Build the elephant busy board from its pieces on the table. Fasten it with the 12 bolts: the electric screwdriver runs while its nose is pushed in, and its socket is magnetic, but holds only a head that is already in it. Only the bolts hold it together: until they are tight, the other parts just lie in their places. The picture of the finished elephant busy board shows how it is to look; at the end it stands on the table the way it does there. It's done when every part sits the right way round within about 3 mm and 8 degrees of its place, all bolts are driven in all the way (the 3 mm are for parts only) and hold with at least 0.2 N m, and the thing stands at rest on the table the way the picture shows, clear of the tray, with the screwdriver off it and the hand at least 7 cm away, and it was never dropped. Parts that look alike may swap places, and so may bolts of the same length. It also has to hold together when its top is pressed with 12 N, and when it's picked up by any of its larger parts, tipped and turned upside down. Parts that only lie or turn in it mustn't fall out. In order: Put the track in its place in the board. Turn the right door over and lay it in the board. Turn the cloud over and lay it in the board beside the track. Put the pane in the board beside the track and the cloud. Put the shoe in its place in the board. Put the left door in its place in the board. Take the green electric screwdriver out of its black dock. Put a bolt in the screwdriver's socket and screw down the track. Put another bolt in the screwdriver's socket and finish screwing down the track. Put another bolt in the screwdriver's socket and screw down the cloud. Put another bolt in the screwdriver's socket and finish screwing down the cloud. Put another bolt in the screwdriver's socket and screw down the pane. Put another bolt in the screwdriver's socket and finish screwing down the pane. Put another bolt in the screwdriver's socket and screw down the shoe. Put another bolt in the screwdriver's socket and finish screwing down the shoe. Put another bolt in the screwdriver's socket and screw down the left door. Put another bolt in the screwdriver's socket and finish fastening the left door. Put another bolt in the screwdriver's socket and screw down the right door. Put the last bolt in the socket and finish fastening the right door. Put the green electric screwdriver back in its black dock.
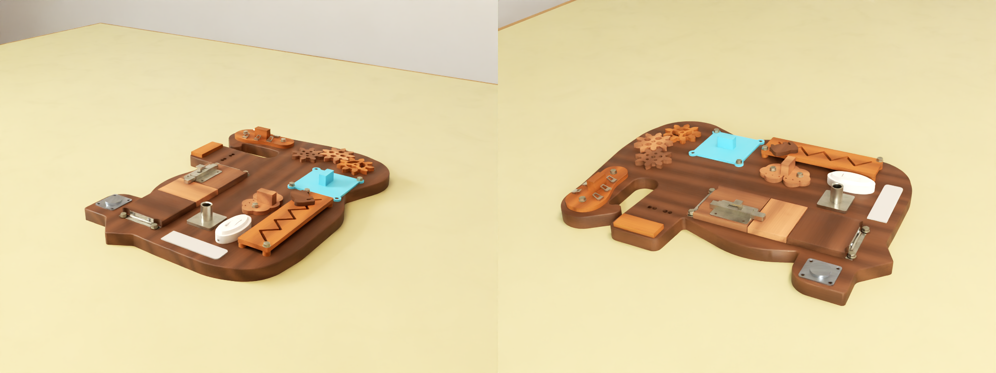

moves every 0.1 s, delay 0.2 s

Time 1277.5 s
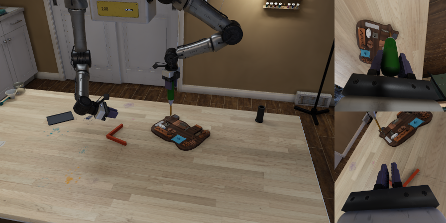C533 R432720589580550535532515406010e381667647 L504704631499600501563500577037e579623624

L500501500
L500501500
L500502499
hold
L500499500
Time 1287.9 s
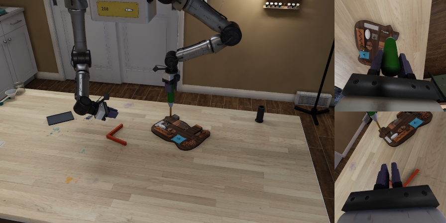C533 R432720589580550535532515406010e381667647 L504708631498600501563500577037e578625625

hold
hold
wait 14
L500501500
L500499501
L499499506496500500500
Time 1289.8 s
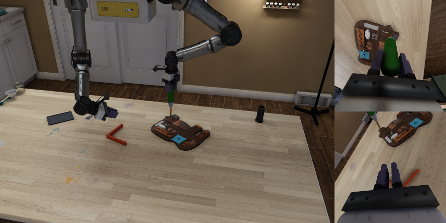C533 R432720589580550535532515406010e381667647 L504707631498600501563500577037e578625625

L498500516490500499500
L498502522486500498500
L498504523486500498500
L499505522487501499500
L498507522486501498500
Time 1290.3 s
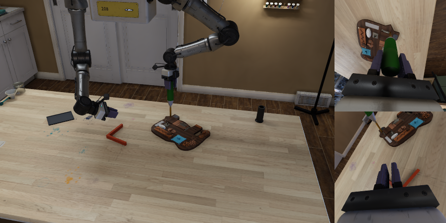C533 R432720589580550535532515406010e381667647 L503708640500598482563514576037e576628635

L497508523486500498500
L497508522486500498500
L498505517490500499500
L499499508
L500493503500500500500
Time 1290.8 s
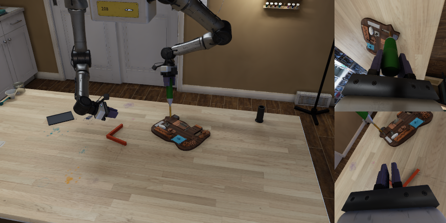C533 R432720589580550535532515406010e381667647 L502711652503590457564531570037e570632650

L500490501
L501486501
L503481500500500500500
L512478501502500500500
L523477502503500500500
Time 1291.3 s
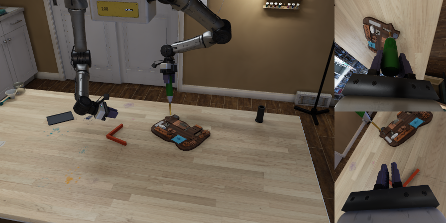C533 R432720589580550535532515406010e381667647 L502705652503591458564531570037e572629650

L534479503505500501500
L543482503507500501500
L549485504508500501500
L553486504508500500500
L554487505508500500500
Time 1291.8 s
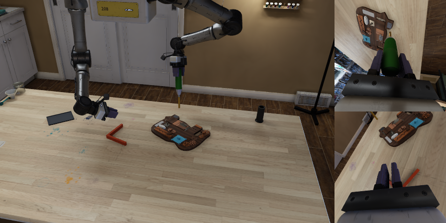C533 R432720589580550535532515406010e381667647 L520695654501595468564524573037e585612639

L553487506508500501500
L551486506509501501500
L550485505509501500500
L550485502509500500500
L550486501509500500500
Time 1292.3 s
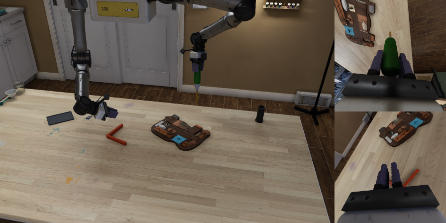C533 R432720589580550535532515406010e381667647 L548689657500599484564513575037e592589621

L549487500508500500500
L545488500507500500500
L537490502506500500500
L528492503504500500500
L517494503503500500500
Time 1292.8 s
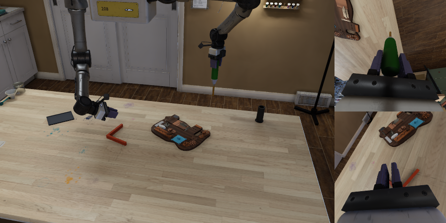C533 R432720589580550535532515406010e381667647 L572683658499600498564502577037e591574609

hold
hold
hold
hold
hold
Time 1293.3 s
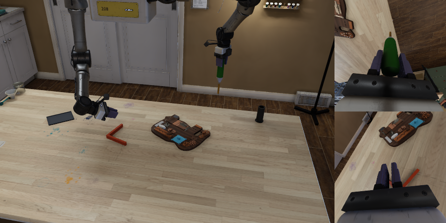C533 R432720589580550535532515406010e381667647 L576682658499600501564500577037e591572607

B500502500
B500509500
B500521500
B500534500
B500546500
B499555500
L502498500 B499562500
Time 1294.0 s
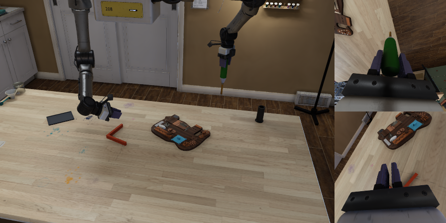C533 R441720587580550535532515406010e394667645 L586682656499600501564500577037e603572605

B500565500
B500565500
B499561500
R500500501 B499555500
B500547500
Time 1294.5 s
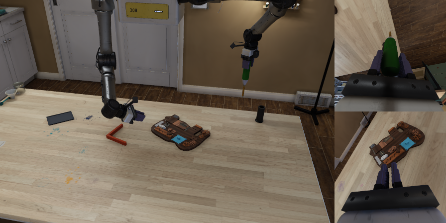C533 R474720580580550535532515406010e427667638 L618682649499600501564500577037e636573598

B500536500
B499523500
B500510500
hold
hold
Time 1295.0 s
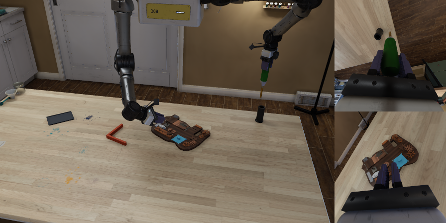C533 R494720577580550535532515406010e443667635 L638681646499600501564500577037e653572595

hold
hold
hold
hold
hold
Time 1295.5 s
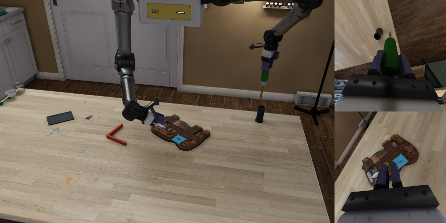C533 R493720576580550535532515406010e443667635 L637682646499600501564500577037e652573595

hold
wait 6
L499498496
L498496490
L497493480
L495491473
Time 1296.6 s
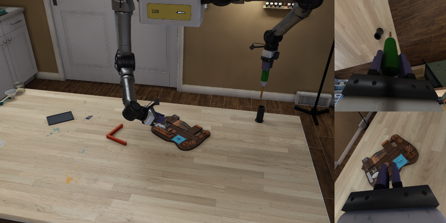C533 R493720576580550535532515406010e443667635 L637681644499600501564500577037e652571594

L494492469
L494495469500499500500
L496499475
L498503482
L499505491
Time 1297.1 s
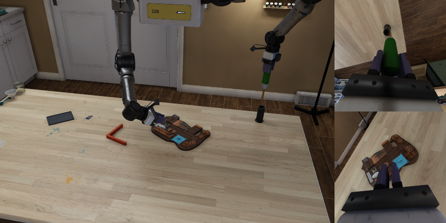C533 R493720576580550535532515406010e443667635 L635679629499600501564500577037e650564587

L500506497
hold
L500500500
hold
hold
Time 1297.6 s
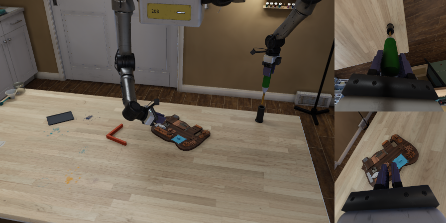C533 R493720576580550535532515406010e443667635 L634681627499600501564500577037e650565588

hold
hold
hold
L500499500
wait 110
L501502500
L501507500
L500515501
L500523500
L500529500
L500532500
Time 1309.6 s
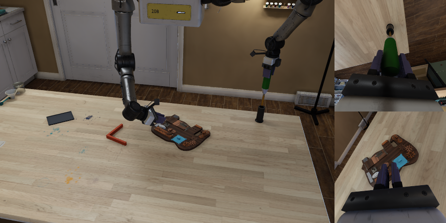C533 R494720576580550535532515406010e443667635 L634686627499600501564500577037e651570591

L501532501
L501530500
L501524499
L500519499
L500513500
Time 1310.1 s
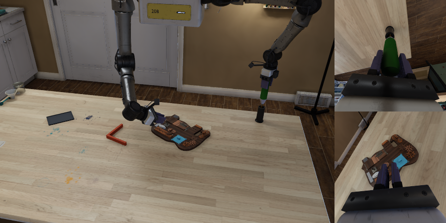C533 R493720576579550535532515406010e443667635 L635703627499600501564500577037e653583601

L501508500
L501503499
hold
hold
hold
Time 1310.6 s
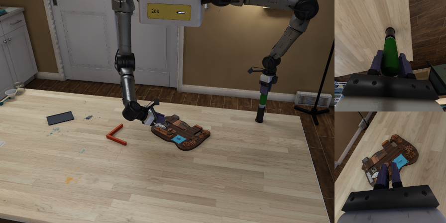C533 R494720576580550535532515406010e443667635 L635709627498600501564500577037e653586603

hold
hold
L500501500500500500519
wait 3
L500501500
hold
hold
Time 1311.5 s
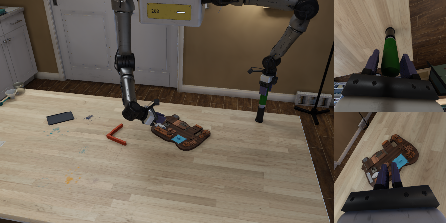C533 R494720576580550535532515406010e443667635 L635709627498600501564500577056e653587603

hold
L500497501
L500492501
L500484501
L500477500
L501472500
L501470500
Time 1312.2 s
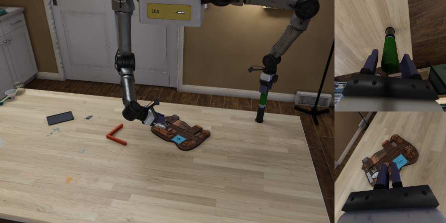C533 R493720576580550535532515406010e443667635 L635704627499600501564500577056e653582600

L500473500
L500480499
L500488499
hold
hold
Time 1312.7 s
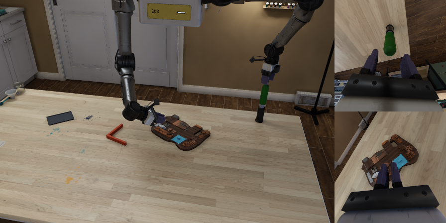C533 R494720576580550535532515406010e443667635 L635691627499600501564500577056e652572593

hold
hold
hold
hold
hold
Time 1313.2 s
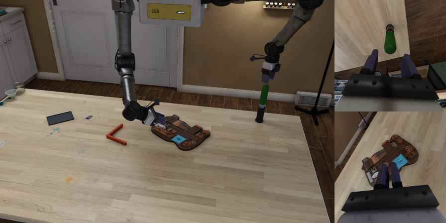C533 R494720576580550535532515406010e443667635 L635691627499600501564500577056e652572593

hold
hold
hold
hold
hold
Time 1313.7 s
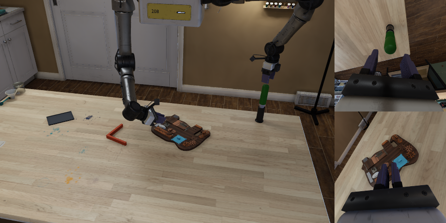C533 R494720576580550535532515406010e443667635 L635691627499600501564500577056e652572593

done
